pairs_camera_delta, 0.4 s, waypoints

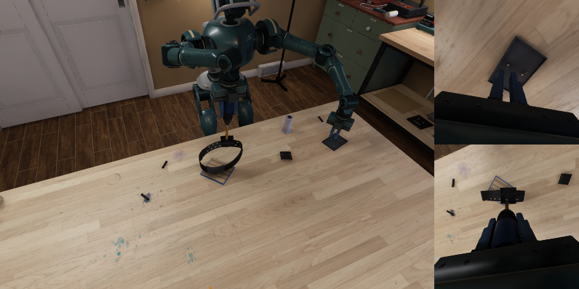R 38 -118 922, 0 68 73, 96 -21 19, 38. L 593 -46 1279, 0 69 72, 82 42 -40, 12. Base. Camera 1691, 0 -69 -72

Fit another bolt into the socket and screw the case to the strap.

R: position x=+0 y=-1 z=-1 grip=-10 | L: position x=+1 y=+2 z=+3 rotation rx=-0.2 ry=+0.1 rz=-0.3 | base forward=+0 left=+0 turn_left=+0.0
